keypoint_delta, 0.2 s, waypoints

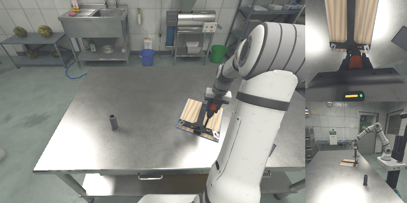R 310 558 530, 0 100 0, 96 0 -28, 36. Base. Head 0 43. Camera 731, 0 69 73, 100 0 0

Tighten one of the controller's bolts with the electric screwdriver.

R500503500534500490466500510 B500500500
